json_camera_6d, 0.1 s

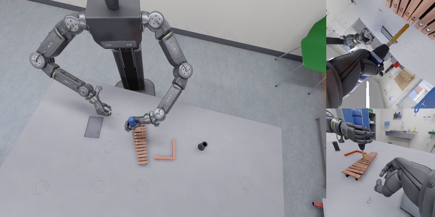R -336 22 1105, 61 32 72, 15 85 -50, 3, tips 15 28 91, 15 51 92, 6 37 62, -8 34 55, -18 33 50. L -199 129 984, -60 76 -24, 78 49 -40, 0, tips 14 -48 101, 18 -59 104, 4 -34 103, -10 -49 102, -23 -47 90. Base. Camera 1137, 5 -40 -92
{"right": {"position": [-0.336, 0.022, 1.105], "rotation": [0.776, -0.415, -0.475, 0.147, 0.851, -0.504], "gripper": 0.003, "thumb": [0.015, 0.028, 0.091], "index": [0.015, 0.051, 0.092], "middle": [0.006, 0.037, 0.062], "ring": [-0.008, 0.034, 0.055], "little": [-0.018, 0.033, 0.050]}, "left": {"position": [-0.199, 0.129, 0.984], "rotation": [0.191, 0.426, 0.884, 0.775, 0.487, -0.402], "gripper": 0.000, "thumb": [0.014, -0.048, 0.101], "index": [0.018, -0.059, 0.104], "middle": [0.004, -0.034, 0.103], "ring": [-0.010, -0.049, 0.102], "little": [-0.023, -0.047, 0.090]}, "base": [0.000, 0.000, 0.000]}

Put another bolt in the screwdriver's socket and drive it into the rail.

{"right": {"position": [-0.335, 0.022, 1.105], "rotation": [0.776, -0.415, -0.475, 0.147, 0.851, -0.504], "gripper": 0.003, "thumb": [0.015, 0.028, 0.091], "index": [0.015, 0.051, 0.092], "middle": [0.005, 0.037, 0.062], "ring": [-0.008, 0.034, 0.055], "little": [-0.018, 0.033, 0.050]}, "left": {"position": [-0.198, 0.129, 0.986], "rotation": [0.193, 0.422, 0.886, 0.775, 0.488, -0.402], "gripper": 0.000, "thumb": [0.013, -0.060, 0.095], "index": [0.018, -0.056, 0.104], "middle": [0.004, -0.030, 0.100], "ring": [-0.010, -0.049, 0.102], "little": [-0.023, -0.047, 0.090]}, "base": [0.000, 0.000, 0.000]}
